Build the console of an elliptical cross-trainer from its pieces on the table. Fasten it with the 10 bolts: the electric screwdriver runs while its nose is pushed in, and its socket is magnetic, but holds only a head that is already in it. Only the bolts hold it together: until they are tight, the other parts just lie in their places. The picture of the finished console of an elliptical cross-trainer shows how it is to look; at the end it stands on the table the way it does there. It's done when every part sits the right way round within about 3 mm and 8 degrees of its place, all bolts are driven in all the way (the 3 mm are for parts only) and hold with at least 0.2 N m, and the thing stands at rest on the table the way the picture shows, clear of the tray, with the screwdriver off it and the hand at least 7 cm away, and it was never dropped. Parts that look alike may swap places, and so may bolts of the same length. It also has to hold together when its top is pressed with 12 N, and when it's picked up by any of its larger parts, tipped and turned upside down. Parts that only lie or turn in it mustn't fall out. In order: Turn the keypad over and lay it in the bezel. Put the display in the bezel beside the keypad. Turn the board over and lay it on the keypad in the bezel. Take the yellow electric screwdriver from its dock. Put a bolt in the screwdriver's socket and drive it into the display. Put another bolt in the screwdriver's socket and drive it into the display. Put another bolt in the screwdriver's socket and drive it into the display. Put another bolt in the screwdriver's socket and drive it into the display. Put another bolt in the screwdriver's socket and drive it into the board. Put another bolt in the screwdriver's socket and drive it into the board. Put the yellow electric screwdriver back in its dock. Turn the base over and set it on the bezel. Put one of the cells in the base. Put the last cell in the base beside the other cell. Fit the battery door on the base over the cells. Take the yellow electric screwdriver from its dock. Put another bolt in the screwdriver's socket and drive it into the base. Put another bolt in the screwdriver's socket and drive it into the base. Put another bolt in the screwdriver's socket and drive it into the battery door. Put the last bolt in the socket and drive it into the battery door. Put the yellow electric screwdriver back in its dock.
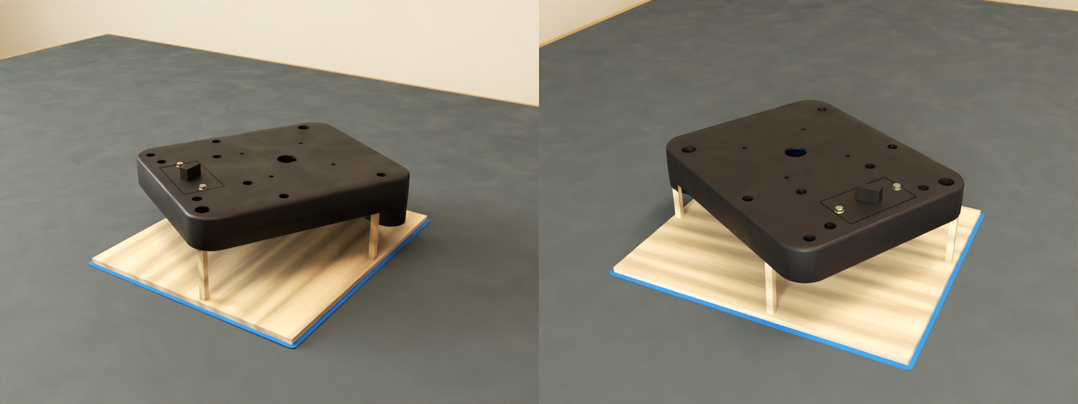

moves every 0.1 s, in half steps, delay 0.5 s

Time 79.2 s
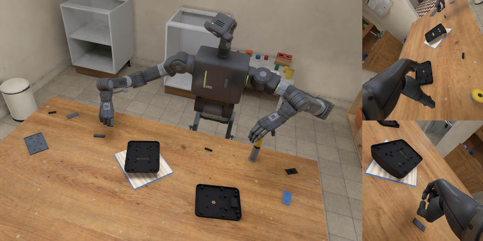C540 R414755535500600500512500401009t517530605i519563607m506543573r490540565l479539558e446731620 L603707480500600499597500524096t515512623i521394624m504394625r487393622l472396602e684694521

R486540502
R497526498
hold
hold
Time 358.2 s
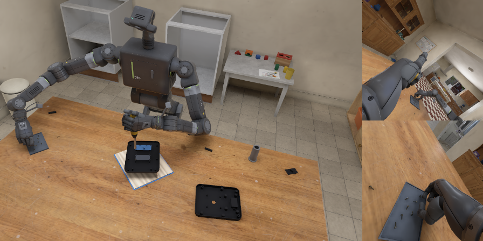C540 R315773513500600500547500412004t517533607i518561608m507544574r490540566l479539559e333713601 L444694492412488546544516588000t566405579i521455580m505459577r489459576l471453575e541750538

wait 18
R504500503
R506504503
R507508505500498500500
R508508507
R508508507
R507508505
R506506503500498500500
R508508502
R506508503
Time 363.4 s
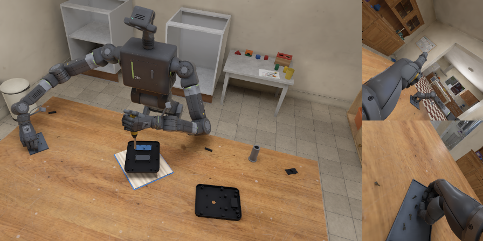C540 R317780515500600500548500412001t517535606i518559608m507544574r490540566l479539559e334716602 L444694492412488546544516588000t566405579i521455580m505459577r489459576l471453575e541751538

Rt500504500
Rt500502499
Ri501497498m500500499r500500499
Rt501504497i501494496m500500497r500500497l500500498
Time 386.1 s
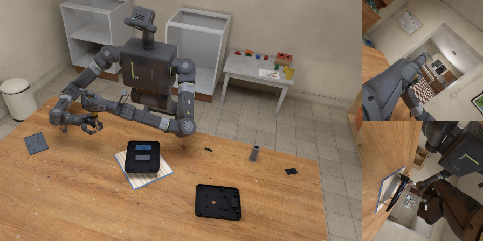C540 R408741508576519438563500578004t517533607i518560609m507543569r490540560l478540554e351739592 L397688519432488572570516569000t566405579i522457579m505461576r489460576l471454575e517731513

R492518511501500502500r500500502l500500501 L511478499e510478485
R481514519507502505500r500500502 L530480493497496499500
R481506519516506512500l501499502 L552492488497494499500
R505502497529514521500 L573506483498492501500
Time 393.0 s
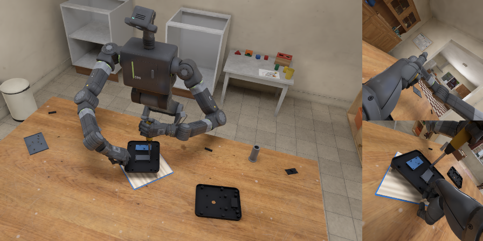C540 R438766478500600500597500525004t517533606i518560608m506544574r490540566l479539560e388716539 L462710501416488552550519585000t566405579i522457578m505461576r489460575l471454575e563746552

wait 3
Ri499505502
hold
L501500502
L502502504
L501506502
L499506503
L498506501
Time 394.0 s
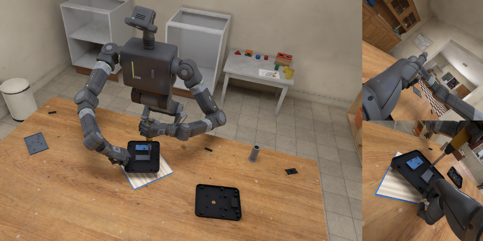C540 R438766478500600500597500525004t517533606i518561608m506544574r490540566l479539560e388716539 L462710501416488552550519585000t566405579i522457578m505461576r489460575l471454575e563746552

L499504503
hold
hold
hold
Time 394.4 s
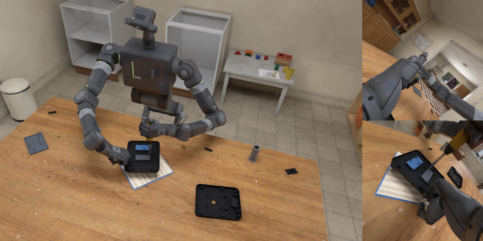C540 R438766478500600500597500525004t517533606i518561608m506544574r490540566l479539560e388716539 L462711501416488552550519585000t566405579i522457578m505461576r489460575l471454575e563747553

hold
hold
hold
hold
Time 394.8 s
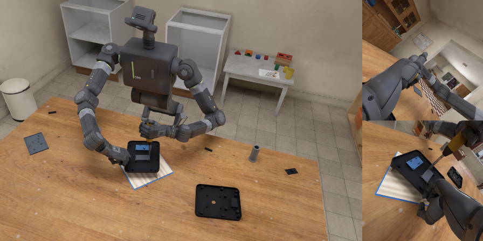C540 R438766478500600500597500525004t517533606i518561608m506544574r490540566l479539560e388716539 L462712501416488552550519585000t566405579i522457578m505461576r489460575l471454575e562747553

hold
hold
hold
hold
hold
hold
Ri498504502
hold
hold
hold
Ri499504502
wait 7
L499498503
L499502503
L499506503
L499510503
L498512501
L498508501
hold
hold
L500506500
L500508500
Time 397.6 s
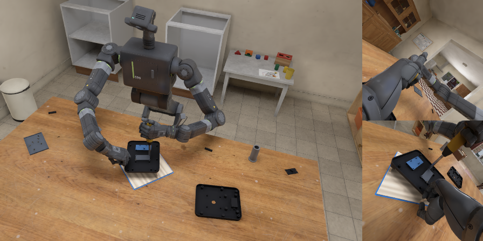C540 R438766478500600500597500525004t517533606i518561608m506544574r490540566l479539560e388716539 L462713502416489552550520584000t566405579i522457578m505461576r489460575l471454575e562748554

hold
L500506500
hold
L500506500
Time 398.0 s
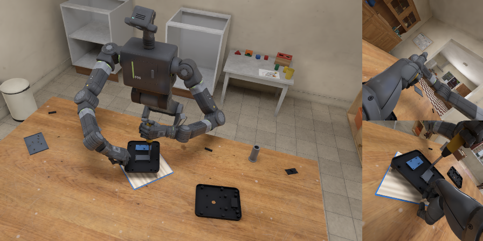C540 R438766478500600500597500525004t517533606i518561608m506544574r490540566l479539560e388716539 L462713502416489553550520584000t566405579i522457578m505461576r489460575l471454575e562748554

hold
L500508500
hold
hold
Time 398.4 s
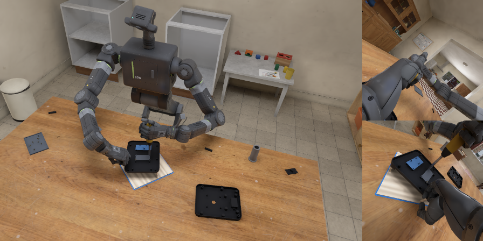C540 R438766478500600500597500525004t517533606i518561608m506544574r490540566l479539560e388716539 L462714502416489553550520584000t566405579i522457578m505461576r489460575l471454575e562748554

hold
Ri499503502
L500508500
hold
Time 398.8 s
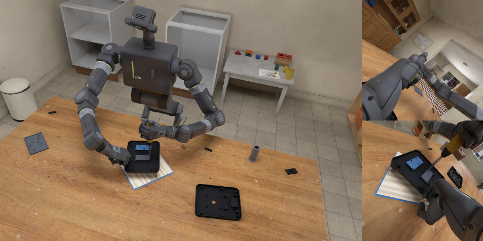C540 R438766478500600500597500525004t517533606i518561608m506544574r490540566l479539560e388716539 L462714502416489553550520584000t566405579i522457578m505461576r489460575l471454575e562748554

hold
hold
hold
hold
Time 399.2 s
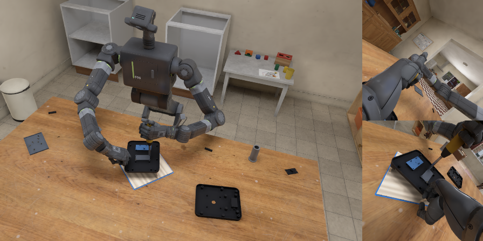C540 R438766478500600500597500525004t517533606i518561608m506544574r490540566l479539560e388716539 L462714502416489553550520584000t566405579i522457578m505461576r489460575l471454575e562748554

L500508500
hold
hold
hold
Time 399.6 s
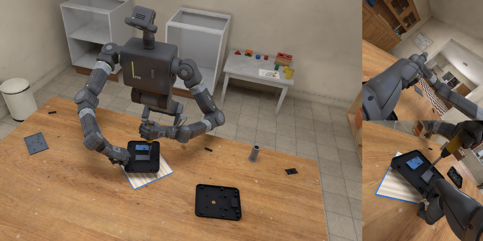C540 R438766478500600500597500525004t517533606i518561608m506544574r490540566l479539560e388716539 L462714502416489553550520584000t566405579i522457578m505461576r489460575l471454575e562748554

hold
hold
L500508500
hold
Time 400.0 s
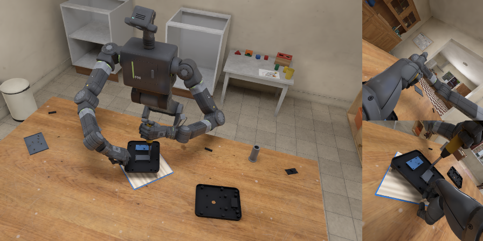C540 R438766478500600500597500525004t517533606i518561608m506544574r490540566l479539560e388716539 L462714502416489553550520584000t566405579i522457578m505461576r489460575l471454575e562748554

hold
hold
hold
hold
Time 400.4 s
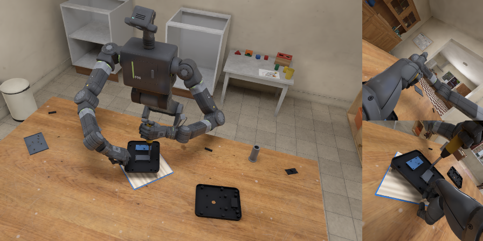C540 R438766478500600500597500525004t517533606i518561608m506544574r490540566l479539560e388716539 L462714502416489553550520584000t566405579i522457578m505461576r489460575l471454575e562748554

L499508498
hold
hold
hold
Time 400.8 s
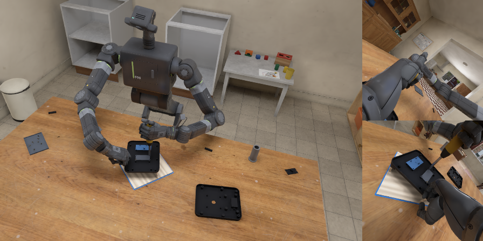C540 R438766478500600500597500525004t517533606i518561608m506544574r490540566l479539560e388716539 L462714502416489553550520584000t566405579i522457578m505461576r489460575l471454575e562748555

hold
hold
Ri499502502
hold
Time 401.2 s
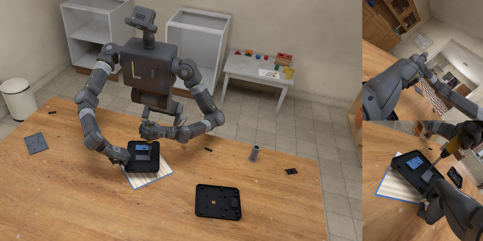C540 R438766478500600500597500525004t517533606i518561608m506544574r490540566l479539560e388716539 L462715502415489552549520585000t566405579i522457579m505460576r489460576l471454575e562748555

hold
Le396578547
hold
L499510498
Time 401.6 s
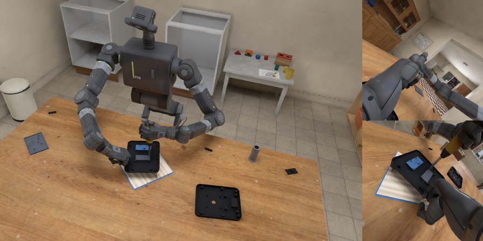C540 R438766478500600500597500525004t517533606i518561608m506544574r490540566l479539560e388716539 L462715502416490553550520584000t566405579i522457578m505461576r489460576l471454575e562748554

hold
Ri499503501
hold
L500508500
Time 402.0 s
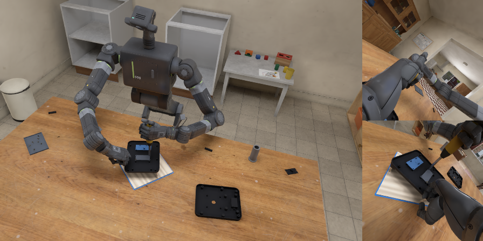C540 R439766478500600500597500525004t517533606i518560608m506544574r490540566l479539560e388716539 L462714502416489553550521584000t566405579i522457578m505461576r489460575l471454575e550757559

hold
hold
hold
hold
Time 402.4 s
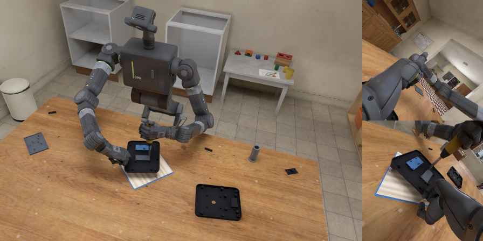C540 R438766478500600500597500525004t517533606i518560608m506544574r490540566l479539560e388716539 L462715502416490553550520584000t567405579i522457578m505461576r489460575l471454575e549758559

hold
hold
Ri499502501 L500478500
L500440500
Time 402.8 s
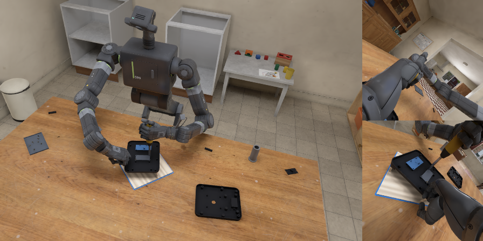C540 R438766478500600500597500525004t517533606i518561608m506544574r490540566l479539560e388716539 L462715502416490553550520584000t567405579i522457578m505461576r489460575l471454575e549758560

L501414502
Ri499502501 L500408504
R499488503i499501501 L498432505
R496470502501502502500 L497452504
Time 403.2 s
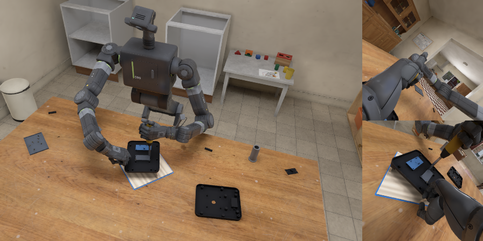C540 R438766478500600500597500525004t517533606i518561608m506544574r490540566l479539560e388716539 L462715502416490553550520584000t567405579i522457578m505461576r489460575l471454575e549757559

R484454504506512506500e480476497 L498470501
R468452508514524513500i500499499 L499474503
R452464512519536519500 L497482504
R446484513524544523500 L497490504
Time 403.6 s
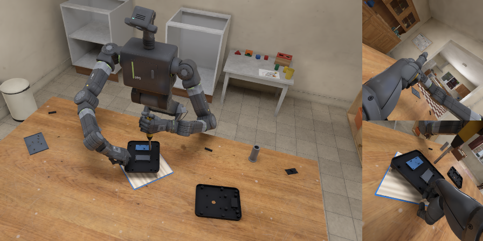C540 R439766478500600500597500525004t517533606i518560607m506544574r490540566l479539560e388716539 L462700502416489553550520584000t566405579i522457578m505461576r489461575l471454575e552753551

R441498516527548524500
R442504515527548524500
R439504517525548525500
R441504516523548526500
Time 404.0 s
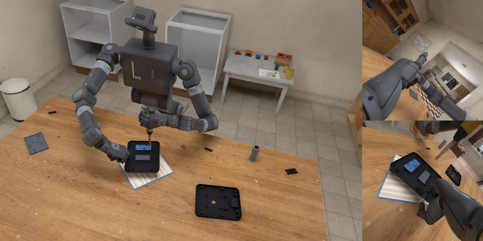C540 R435758479495600506599504515004t517533606i518561608m506544574r490540566l479539560e383712539 L462694502416488552550520584000t566405579i522457578m505461576r489461575l471454575e553751548

R441504516522550524500
R442504515520550524500e473488508
R440504514520550524500
R440506514518550525500
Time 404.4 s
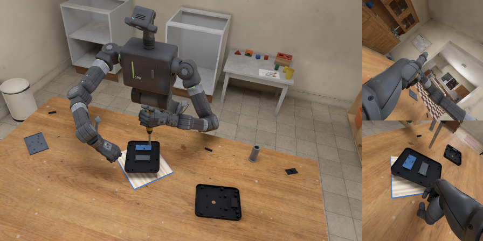C540 R423757482484595526597520486004t517533606i518561608m506544574r490540566l479539560e378710541 L462694501416488552550519585000t566405579i522457578m505461576r489461575l471454575e553751548

R439508517518552525500
R438506515516552525500
R438504515515552524500
R439502517513552525500
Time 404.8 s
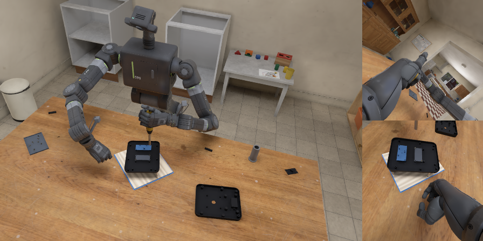C540 R412758486481587546583539460004t517533606i518561608m506544574r490540566l479539560e372708543 L462694502416488552550520584000t566405579i522457578m505461576r489461575l471454575e553751548

R437504518512554523500
R439504517511554524500e468490517
R437506518511554524500
R437504518509554525500
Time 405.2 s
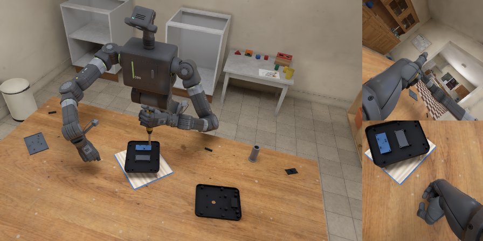C540 R401759489486578561557557441004t517533606i518561608m506544574r490540566l479539560e367707546 L462694502416488552550519584000t566405579i522457578m505461576r489461575l471454575e553751548

R437504518509552525500
R436504516507554526500
R437504518506554524500
R438502520504554525500
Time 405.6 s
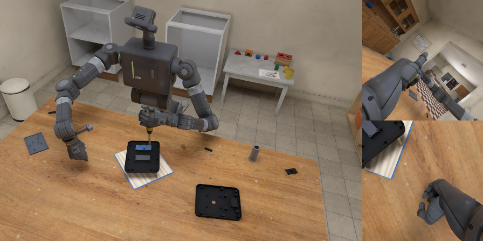C540 R389760492499571570524569431004t517533606i518561608m506544574r490540566l479539560e361706550 L462694502416488552550519584000t566405579i522457578m505461576r489461575l471454575e553751548

R436504521504554525500
R439504522503552526500
R439504522503552526500e476490522
R437502523501554527500
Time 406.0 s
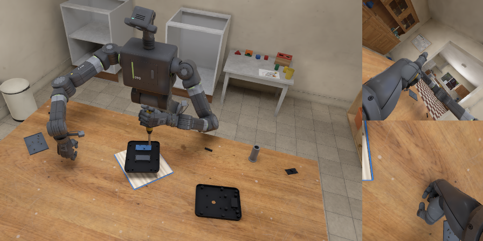C540 R378761495513568572487573433004t517533606i518561608m506544574r490540566l479539560e356705553 L462694502416488552550520584000t566405579i522457578m505461576r489461575l471454575e553751548

R436498521500554525500
R439500522498554526500
R441500521498552526500
R441500521497554529500
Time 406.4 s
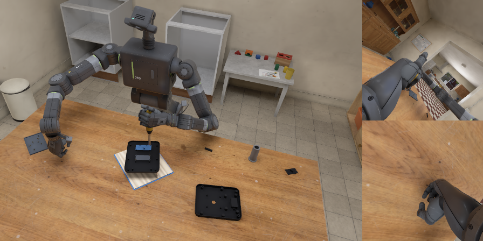C540 R366762499527570566453570446004t517533606i518561608m506544574r490540566l479539560e351705558 L462694502416488552550519584000t566405579i522457578m505461576r489461575l471454575e553751548

R443500521496552527500
R444500523496552527500
R446502522495550528500
R443502521496552530500
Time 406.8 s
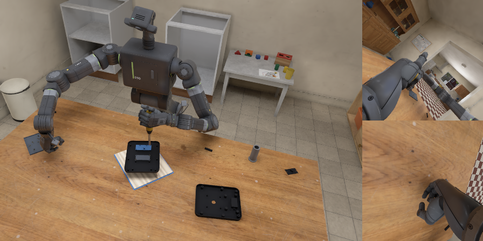C540 R355763502537575554426559469004t517533606i518561608m506544574r490540566l479539560e346703563 L462694502416488552550520584000t566405579i522457578m505461576r489461575l471454575e553751548

R446500522494552531500e490494515
R446500522493552529500
R445500520491550530500
R442504520492550532500
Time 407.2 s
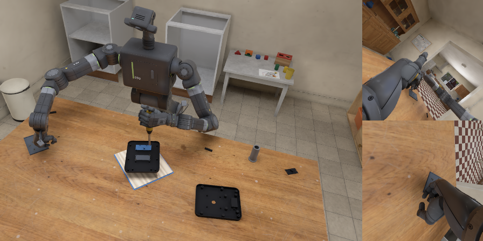C540 R344764505539584539410544497004t517533606i518561608m506544574r490540566l479539560e344703567 L462694502416488552550519584000t566405579i522457578m505461576r489461575l471454575e553751548

R442502520492548532500
R443502521490550533500
R448502521489548531500
R453502518491544530500
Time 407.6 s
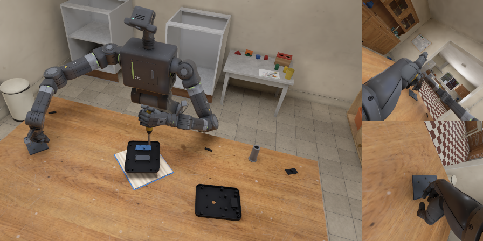C540 R332765508532592522407526528004t517533606i518561608m506544574r490540566l479539560e342703570 L462694502416488552550519584000t566405579i522457578m505461576r489461575l471454575e553751548

R461508516492538527500
R470520512494530522500
R480528509496520514500
R489530506
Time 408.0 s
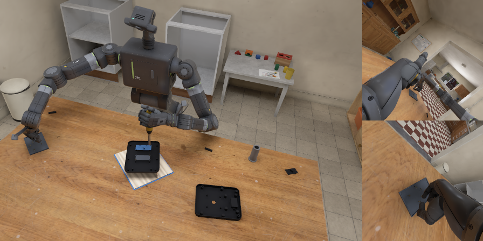C540 R320766511517598508418510556004t517533606i518561608m506544574r490540566l479539560e341704571 L462694502416488552550519585000t566405579i522457578m505461576r489461575l471454575e553751548

R497520504
hold
hold
hold
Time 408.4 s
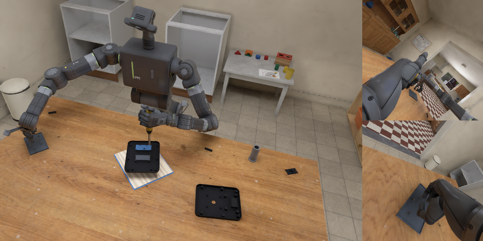C540 R312769514502600501433501574004t517533606i518561608m506544574r490540566l479539560e342706570 L462694502416488552550519584000t566405579i522457578m505461576r489461575l471454575e553751548

hold
hold
hold
hold
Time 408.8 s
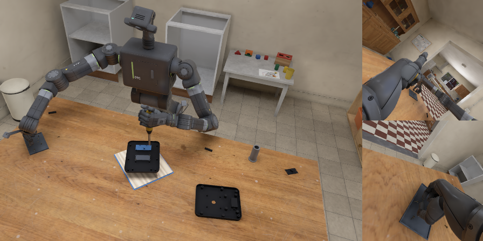C540 R311773514501600500435500576004t517533606i518561608m506544574r490540566l479539560e343708570 L462694502416488552550519584000t566405579i522457578m505461576r489461575l471454575e553751548

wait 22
R498502501
R497506499
R497510499
R497508499
R497510499498500501500
R497508499
R497510499
R497508499
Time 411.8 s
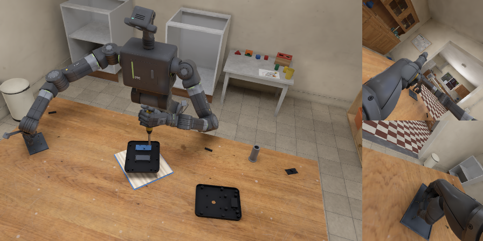C540 R311775514501600500435500576004t517533606i518561608m506544574r490540566l479539560e344708569 L462694502416488552550519584000t566405579i522457578m505461576r489461575l471454575e553751548

R500510500
R501510502
R501512502e503500494
R501512502
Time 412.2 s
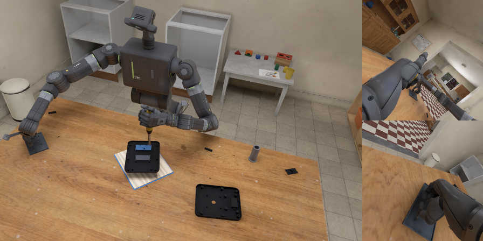C540 R310777513500600500435500576004t517533606i518561608m506544574r490540566l479539560e344709569 L462694502416488552550519584000t566405579i522457578m505461576r489461575l471454575e553751548

R501510502
R501506502
R501496502i500500501
Rt500501499i500499500
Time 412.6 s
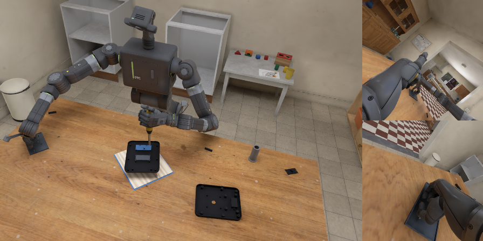C540 R310780513500600500435500576004t517533606i518561608m506544574r490540566l479539560e345710568 L462694502416488552550519584000t566405579i522457578m505461576r489461575l471454575e553751548

Rt501504498i501497499m500500498r500500498l500501498
R501498502t501505498i501495498m500500497r500500497l501500497
Rm500500497r500500497l501500497
Rt500503499m500500497r500500497l501500497
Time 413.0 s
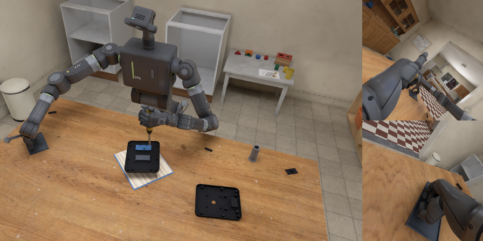C540 R310781513500600500435500576004t517533606i518560607m506544574r490540566l479539560e346710567 L462694502416488552550520584000t566405579i522457578m505461576r489461575l471454575e553751548

Rt499496502i499504502m500500502r500500502l500500502
Rm500500502r500500502
Rm500500502r500501503
Rt500498501m500500502r500500502
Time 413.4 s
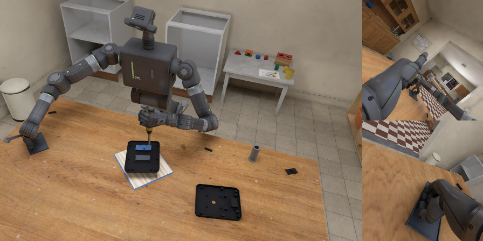C540 R310781513500600500435500576000t518538604i519556606m506544571r490540563l479539557e345710568 L462694502416488552550519584000t566405579i522457578m505461576r489461575l471454575e553751548

Rl500500501
hold
Ri499501501
hold
